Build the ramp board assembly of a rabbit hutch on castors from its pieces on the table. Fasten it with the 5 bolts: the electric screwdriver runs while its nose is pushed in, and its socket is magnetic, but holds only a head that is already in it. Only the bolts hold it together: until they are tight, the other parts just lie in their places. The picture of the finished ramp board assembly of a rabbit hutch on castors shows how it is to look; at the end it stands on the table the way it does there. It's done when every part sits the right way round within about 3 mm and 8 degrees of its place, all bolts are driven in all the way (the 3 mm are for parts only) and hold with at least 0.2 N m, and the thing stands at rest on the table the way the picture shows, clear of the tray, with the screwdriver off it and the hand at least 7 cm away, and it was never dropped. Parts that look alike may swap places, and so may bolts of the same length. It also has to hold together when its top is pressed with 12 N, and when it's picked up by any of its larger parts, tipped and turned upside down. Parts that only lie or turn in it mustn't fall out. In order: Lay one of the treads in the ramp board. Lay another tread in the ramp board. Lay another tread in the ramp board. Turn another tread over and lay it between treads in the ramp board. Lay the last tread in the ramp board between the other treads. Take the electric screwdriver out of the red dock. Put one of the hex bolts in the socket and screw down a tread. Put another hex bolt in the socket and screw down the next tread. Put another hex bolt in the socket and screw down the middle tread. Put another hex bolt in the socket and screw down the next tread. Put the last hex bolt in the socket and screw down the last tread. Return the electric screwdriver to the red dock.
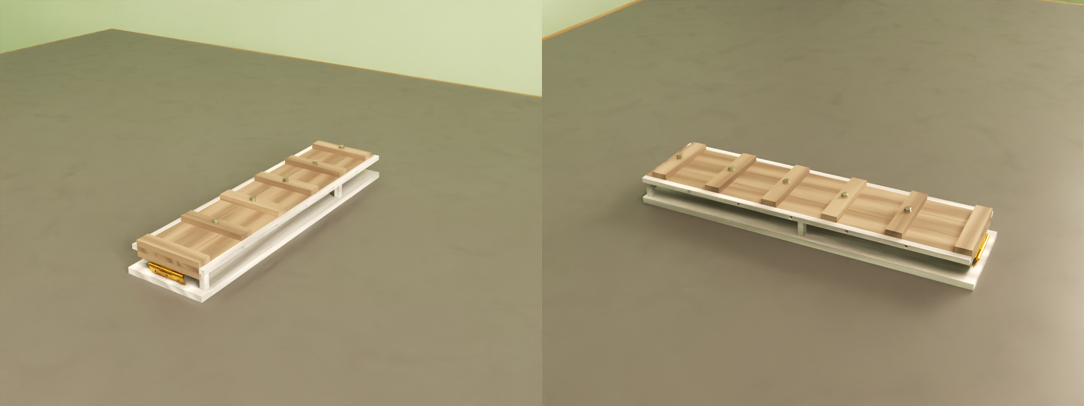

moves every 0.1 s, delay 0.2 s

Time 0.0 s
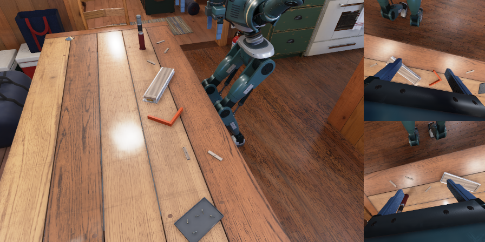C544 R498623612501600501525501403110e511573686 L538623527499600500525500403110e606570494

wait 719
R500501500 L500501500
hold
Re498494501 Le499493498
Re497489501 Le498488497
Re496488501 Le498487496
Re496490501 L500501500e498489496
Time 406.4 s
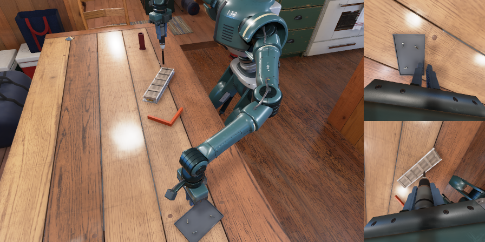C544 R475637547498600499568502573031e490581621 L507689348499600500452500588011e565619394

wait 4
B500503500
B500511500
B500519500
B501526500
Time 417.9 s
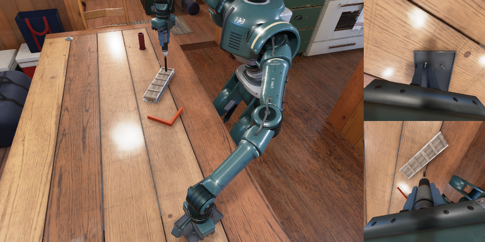C544 R479637528498600499568502573031e494581602 L512705329500600500453500588011e563626379

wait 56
L500501500500500500497
L500501501500500500504
L500501500500500500504
L500501500500500500504
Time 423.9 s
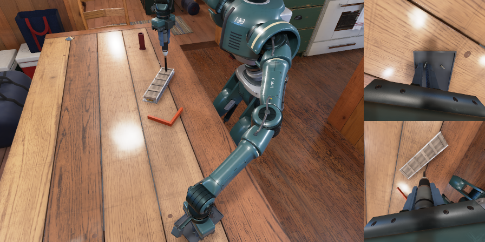C544 R479637529498600499568502573031e494581602 L512705329500600500453500588007e563626379

L500501500500500500504
hold
hold
hold
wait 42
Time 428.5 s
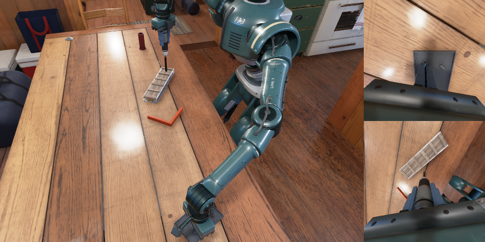C544 R479637529498600499568502573031e494581602 L512705329500600500453500588002e563626379

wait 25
L500499500
R501499500500498500500 L500492500
R501499500500496500500 L500481501
R501499500500493500500 L499470505501501501500
R501499500500491500500 L497467513502503503500
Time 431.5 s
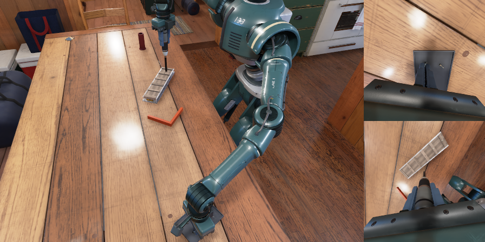C544 R480637528498600499567502575031e494581602 L512703330500600500453501588002e564626378

R502499500501488500500 L494475528504507506500
R503499500501486500500 L492487543505510509500
R503499500500485500500 L491495551506512510500
R502499500500484500500 L490498554507512511500
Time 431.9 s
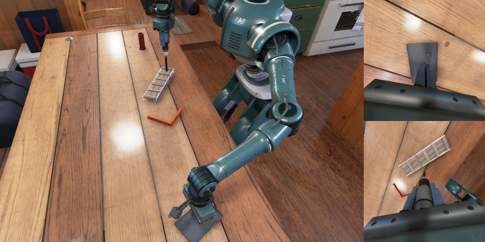C544 R480637528499600500554501584031e494581602 L510691338494600503460495591002e574619375

R502500500500485500500 L490500554507512511500
R502500499500487500500 L489500554507512511500
R502499499500490500500 L489500554507513511500
R501499500500493500500 L490500554507513512500
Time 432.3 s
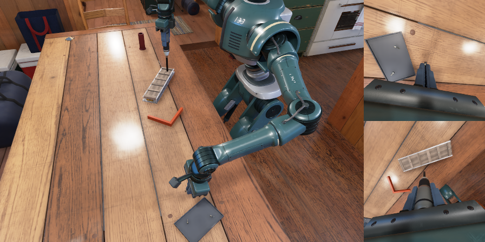C544 R481637528499600499534501594031e494582602 L505690361480597514479482596002e585616373

R501499500500495500500 L490500555507512512500
R500499500500497500500 L491500553507512511500
L491500554507512511500
L490499553506512511500
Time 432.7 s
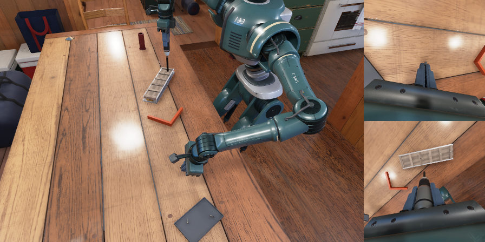C544 R482637528499600499524501597031e494583602 L501690385468590528501471596002e589616373

L490498554506512511500
L490498553506512511500e492507501
L491499552507512511500
L491499552506512511500
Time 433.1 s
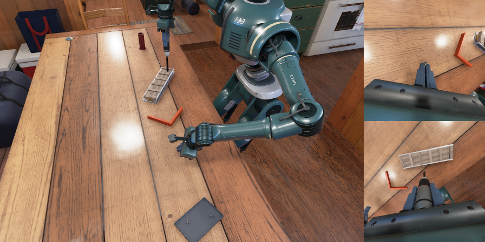C544 R481637528499600499524501597031e494583602 L496690408460582542523464591002e588618374

L492499552506512511500
L492498554506513512500
L492498553506512511500
L492498553506512511500
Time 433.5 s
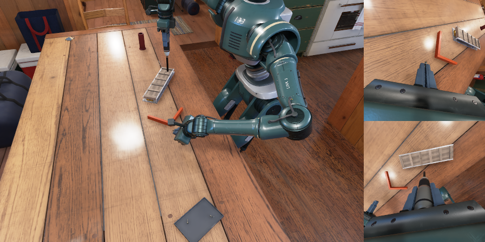C544 R481637528499600499524501597031e494583602 L492689431457570557545462581002e583624375

L493498553507512511500
L493498553507512511500
L493498553506512511500e478525516
L493498552506512511500
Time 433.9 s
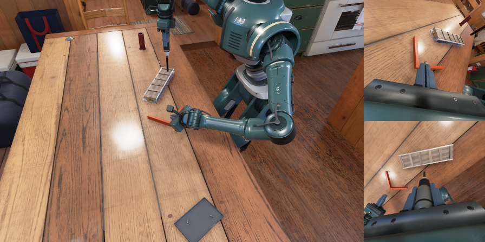C544 R481637528499600499524501597031e494583602 L489689454458557571565465567002e576634379

L493498552506512511500
L493497553506512511500
L492497553506512511500
L493499552506512511500
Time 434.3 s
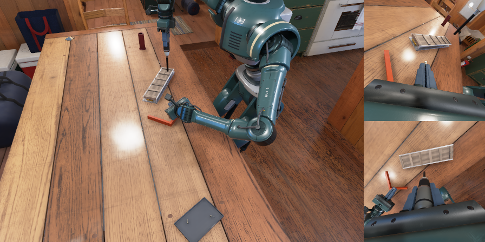C544 R481637528499600499524501597031e494583602 L485688478464543583582472550002e566646387

L494499552506511511500
L494498551506511511500
L495498552506512511500
L495498550506511511500
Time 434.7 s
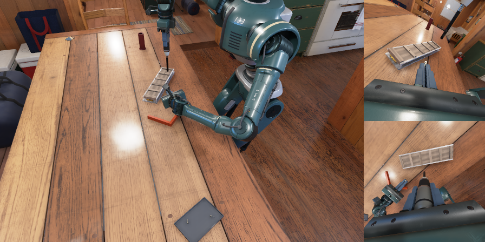C544 R481637528499600499524501597031e494583602 L482687501474530592593482532002e557658402

L495498548505511510500
R501501500 L496498541504509509500
R501505500 L497498529503507507500
R500509500 L499499516502504504500
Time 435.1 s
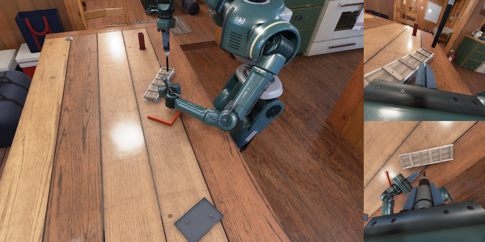C544 R481637528499600499524501597031e494583602 L480686523487519597599495514002e548666421

R500510500 L499499507
R500508500
R500504500
hold
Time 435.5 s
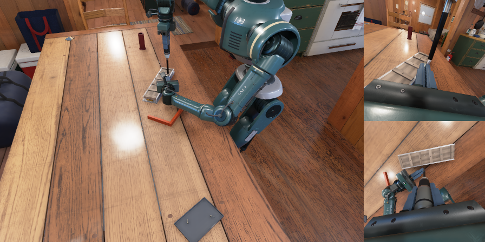C544 R482641528499600499524501597031e493584602 L479686529491516598600500509002e544667430

hold
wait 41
R498500500
R496501500
R496502500
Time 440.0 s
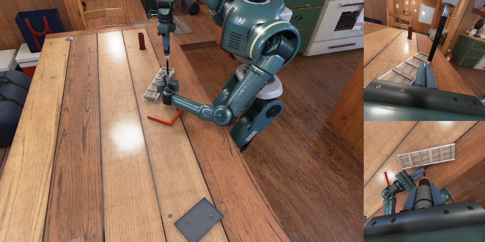C544 R481642528499600499524501597031e493585602 L479686529491516598600500509002e544667430

R497502500
R498502501
hold
R500501500
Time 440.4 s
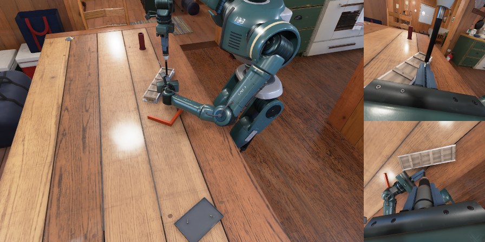C544 R480643528499600499524501597031e493585602 L479686529491516598600500509002e544667430

R500502500
hold
hold
hold
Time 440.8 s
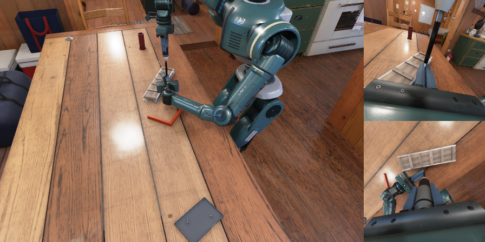C544 R480644528499600499524501597031e493586602 L479686529491516598600500509002e544667430

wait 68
L501500500500500500514
L501500500500500500508
hold
hold
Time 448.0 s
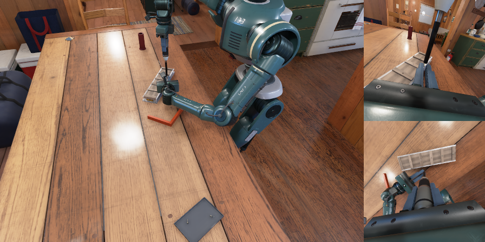C544 R480644528499600499524501597031e493586602 L480686529491516598600500509011e544667430

L500500499
L500500494
L499499490499500500500
R497500504 L494501495493500499500
R493502510 L489505506485500499500
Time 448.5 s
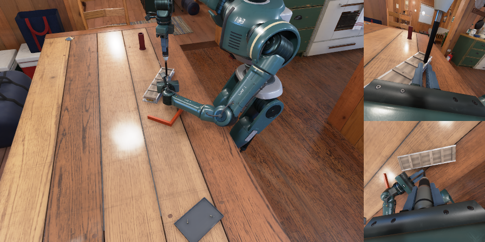C544 R480644529499600499524501597031e493586602 L480686528491516598600500509010e545667429

R489505519 L483510518478501498500
R486507525e512506518 L480512525475501497500
R484508528 L480513525476500498500
R483508526 L482515521478499499500
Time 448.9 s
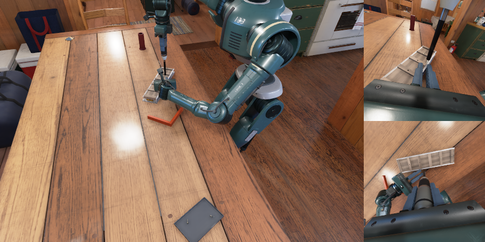C544 R477645533499600499524501597031e495588606 L475688530492535593600500509010e535659428

R489513519 L489515512486499499500
R494517510 L496514504
R498515503 L500512500499500500500
R500509500 L500508501
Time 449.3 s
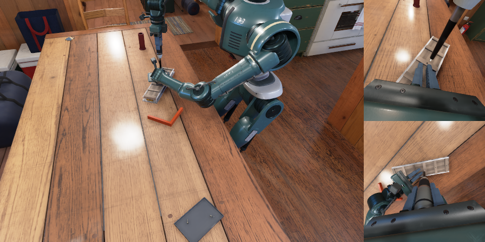C544 R470650543499600499524501597031e499591613 L468694539493561579600500509010e522648440

R501504500
R500501500 L501504499
hold
hold
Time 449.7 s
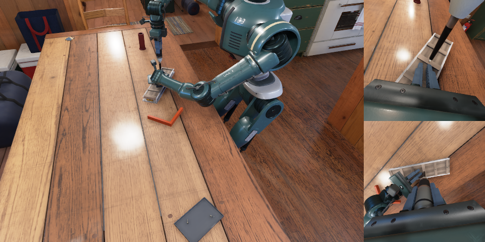C544 R470655544499600499524501597031e499593613 L467697539493561579600500509010e522649442

hold
hold
hold
hold
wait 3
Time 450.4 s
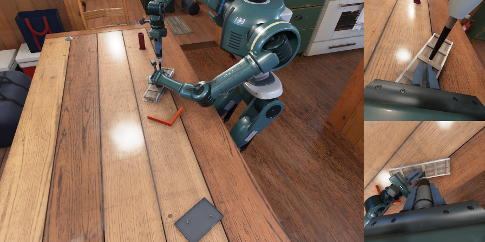C544 R470655544499600499524501597031e499593613 L467697539493561579600500509010e522649442

hold
hold
hold
hold
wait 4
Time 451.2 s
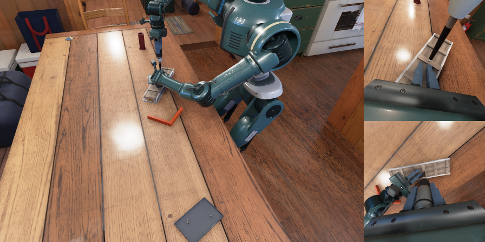C544 R470655544499600499524501597031e499593613 L467697539493561579600500509010e522649442

hold
hold
hold
hold
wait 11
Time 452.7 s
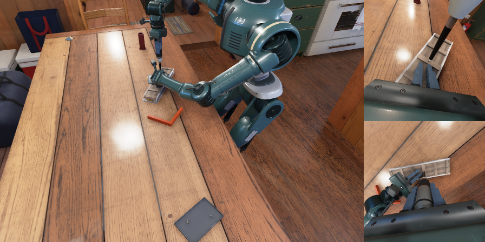C544 R470655544499600499524501597031e499593613 L467697539493561579600500509010e522649442

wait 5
R500500500
R499502500
R499503500
R500502499
R500501499
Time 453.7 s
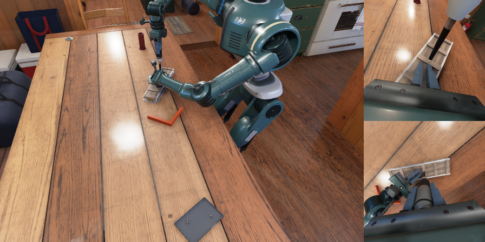C544 R470656544499600499524501597031e499593613 L467697539493561579600500509010e522649442

hold
hold
hold
hold
hold
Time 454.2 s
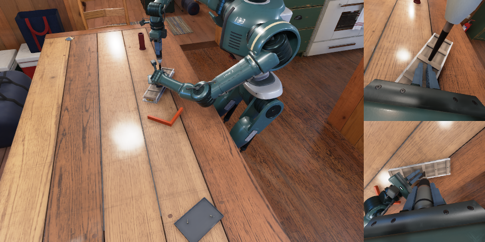C544 R470656544499600499524501597031e499594613 L467697539493561579600500509010e522649442

hold
hold
hold
hold
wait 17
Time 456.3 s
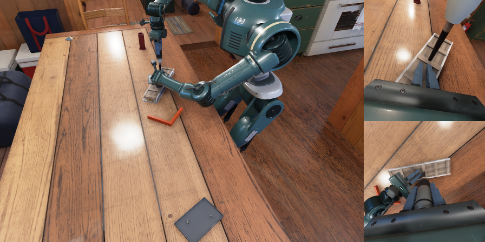C544 R470656544499600499524501597031e499594613 L467697539493561579600500509010e522649442

R500501500
R500503500
R500504500
hold
R500501500
